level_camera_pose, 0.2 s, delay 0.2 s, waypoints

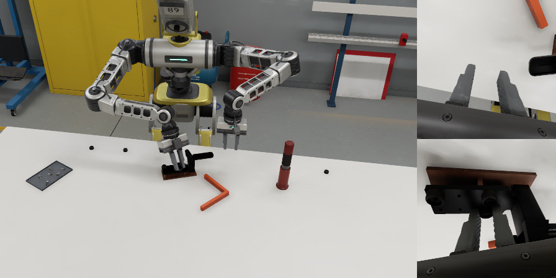R -91 1011 1207, 25 89 -38, 83 0 55, 18. L 108 943 1253, 0 100 0, -99 0 11, 32. Base. Camera 1055, 1 59 81, 100 -2 0
R477753552525589462583500555018 L527736563500600500401500511032 B500500500

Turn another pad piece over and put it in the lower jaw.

R477753552525589462583500555023
